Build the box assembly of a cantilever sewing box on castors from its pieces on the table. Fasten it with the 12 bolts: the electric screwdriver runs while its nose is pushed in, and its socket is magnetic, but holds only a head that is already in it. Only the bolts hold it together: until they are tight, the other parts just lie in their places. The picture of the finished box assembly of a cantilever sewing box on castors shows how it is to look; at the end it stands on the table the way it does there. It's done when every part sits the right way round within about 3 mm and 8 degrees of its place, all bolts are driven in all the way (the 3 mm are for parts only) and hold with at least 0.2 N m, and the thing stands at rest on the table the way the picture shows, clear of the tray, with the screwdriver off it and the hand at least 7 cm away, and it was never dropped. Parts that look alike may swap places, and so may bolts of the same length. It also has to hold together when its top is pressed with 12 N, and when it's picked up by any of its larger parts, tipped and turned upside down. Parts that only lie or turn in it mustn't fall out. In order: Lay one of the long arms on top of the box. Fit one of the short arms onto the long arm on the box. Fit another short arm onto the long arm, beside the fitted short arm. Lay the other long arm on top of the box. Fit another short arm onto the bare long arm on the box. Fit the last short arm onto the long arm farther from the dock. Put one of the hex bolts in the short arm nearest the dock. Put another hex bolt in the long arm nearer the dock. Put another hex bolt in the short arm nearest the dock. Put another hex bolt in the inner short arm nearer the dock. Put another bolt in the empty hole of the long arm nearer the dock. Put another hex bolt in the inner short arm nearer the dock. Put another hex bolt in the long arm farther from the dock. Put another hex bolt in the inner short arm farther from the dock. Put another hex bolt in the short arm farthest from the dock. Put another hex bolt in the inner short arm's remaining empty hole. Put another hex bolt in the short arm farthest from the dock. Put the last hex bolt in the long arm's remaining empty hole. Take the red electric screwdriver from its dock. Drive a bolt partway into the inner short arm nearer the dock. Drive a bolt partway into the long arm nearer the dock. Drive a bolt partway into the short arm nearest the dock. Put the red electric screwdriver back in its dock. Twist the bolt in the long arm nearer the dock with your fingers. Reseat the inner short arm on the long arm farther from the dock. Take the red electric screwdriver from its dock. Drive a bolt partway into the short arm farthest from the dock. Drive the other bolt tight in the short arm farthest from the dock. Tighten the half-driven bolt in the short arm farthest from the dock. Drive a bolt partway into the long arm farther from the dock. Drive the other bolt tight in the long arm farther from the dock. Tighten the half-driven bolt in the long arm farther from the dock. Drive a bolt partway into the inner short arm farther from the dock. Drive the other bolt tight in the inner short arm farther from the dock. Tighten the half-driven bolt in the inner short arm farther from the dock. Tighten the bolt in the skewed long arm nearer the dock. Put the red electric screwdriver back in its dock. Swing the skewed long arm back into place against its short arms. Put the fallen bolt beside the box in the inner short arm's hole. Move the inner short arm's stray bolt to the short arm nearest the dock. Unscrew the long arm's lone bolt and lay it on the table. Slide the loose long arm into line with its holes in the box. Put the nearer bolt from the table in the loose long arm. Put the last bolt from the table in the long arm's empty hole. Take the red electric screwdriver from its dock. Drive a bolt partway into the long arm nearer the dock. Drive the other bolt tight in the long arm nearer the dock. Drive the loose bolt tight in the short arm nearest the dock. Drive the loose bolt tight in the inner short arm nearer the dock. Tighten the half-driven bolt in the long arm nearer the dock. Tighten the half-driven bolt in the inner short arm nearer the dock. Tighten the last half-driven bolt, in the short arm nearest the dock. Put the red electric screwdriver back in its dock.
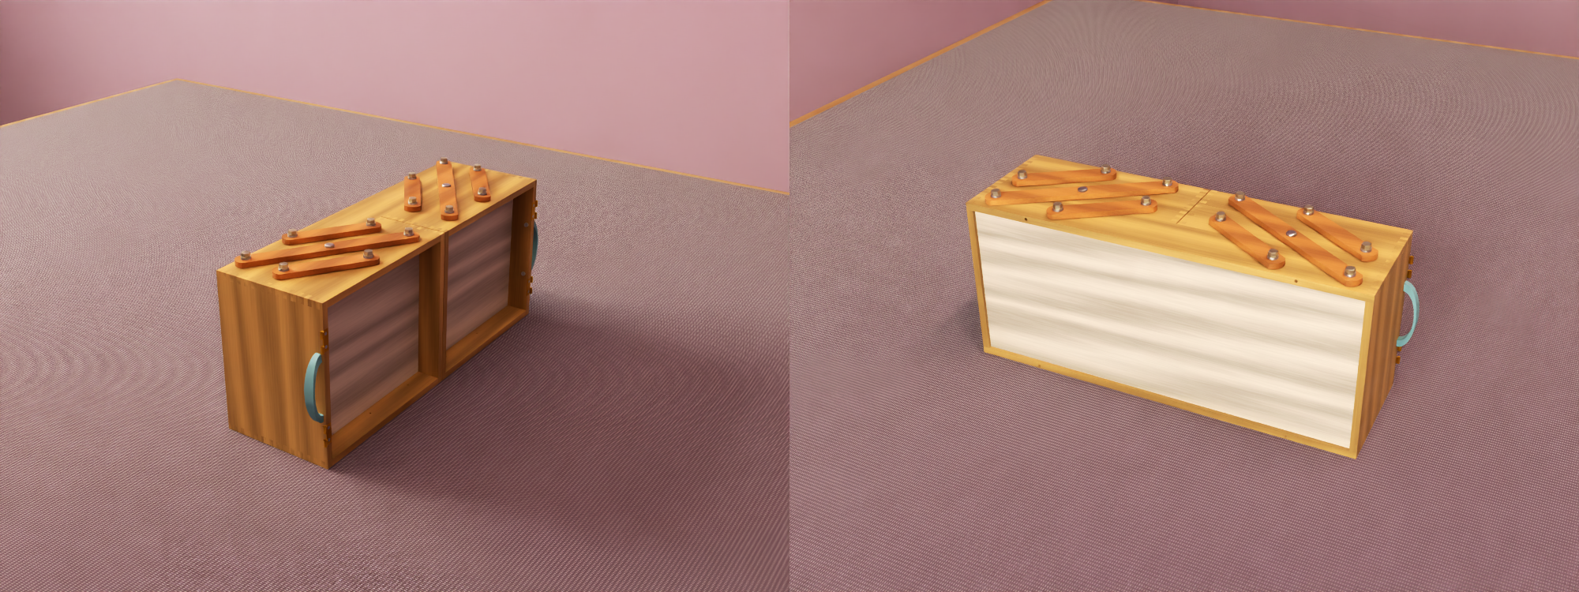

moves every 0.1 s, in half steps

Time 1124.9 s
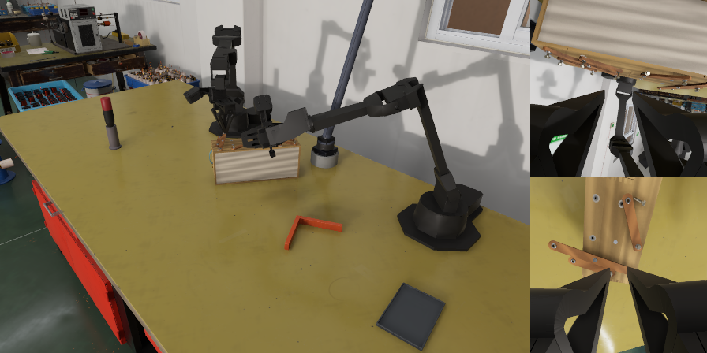C530 R468622528496600499544500410018 L504627518492554584402511483030

R559462579 L566452383462460472500
R561464580 L567456379462456472500
R561468580 L568456377461450474500
R553470572 L567456374462446477500
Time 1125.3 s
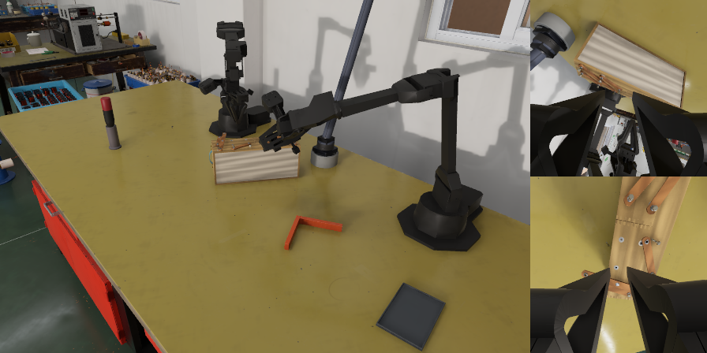C530 R476620539496600498544500410018 L513624502487570570411523461030

R545472562 L567456374463444479500
R532476547 L569456375463442484500
R521478536 L572458377463438484500
R514480524 L573460379464434486500
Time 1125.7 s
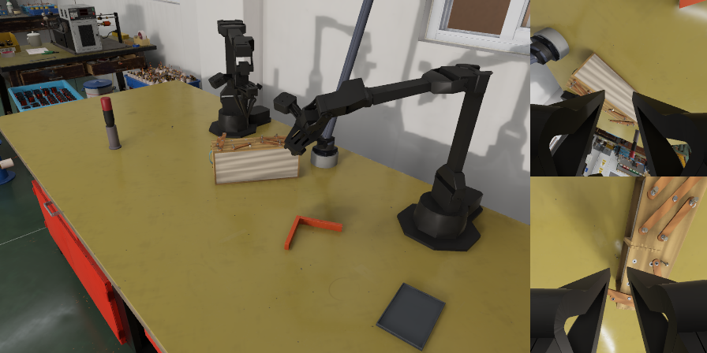C530 R483618548496600498545500411018 L525620481480586546435523427030

L573462379464432488500
L572464379464430493500
L573464379465430495500
L573464381468428499500
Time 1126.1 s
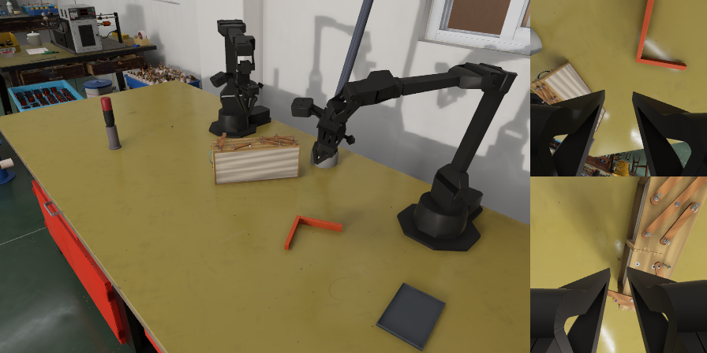C530 R484618550496600498545500411018 L536616463474595519470511405030

L574464384469430501500
L565466398470436504500
L556468413473446506500
L541474433480460506500
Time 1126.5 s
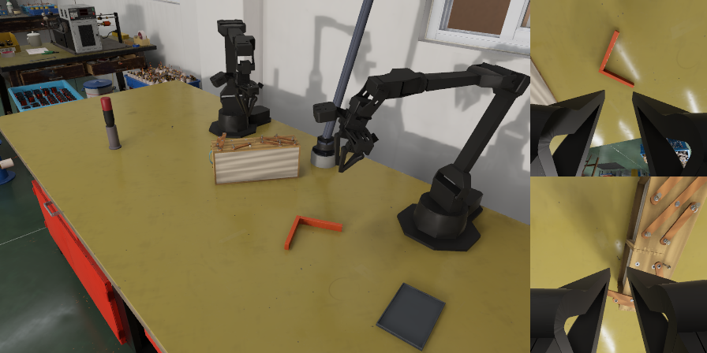C530 R484618550496600498545500411018 L547612446473596494506495400030

L528478451487470505500
L518484469491482505500
L510486483
L506488492
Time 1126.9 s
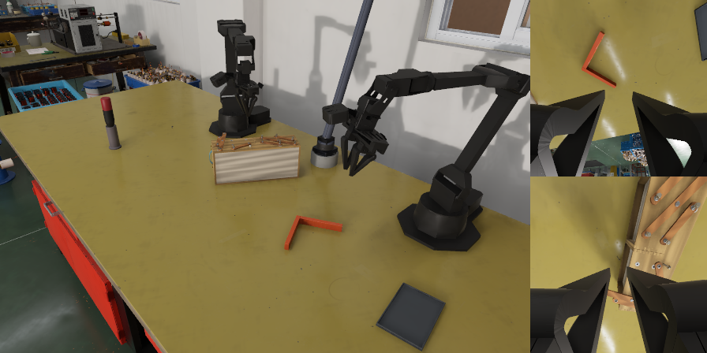C530 R484618550496600498545500411018 L550611440473595485518490402030

hold
hold
hold
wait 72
R506486496495502498503
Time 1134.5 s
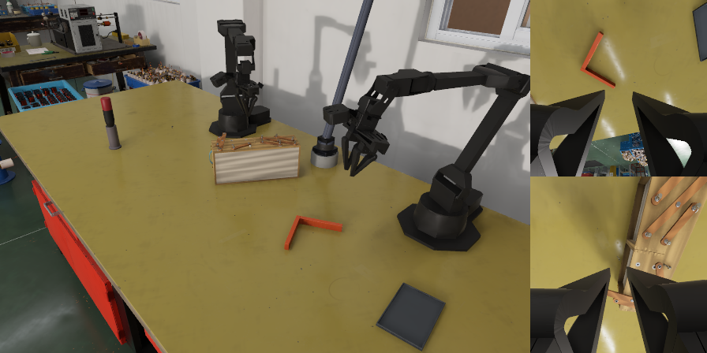C530 R484618550496600498545500411018 L550611440474595485518490402030

R514488489495508498500
R526490476495518498496
R541496461495532498500
R559500447495544498500
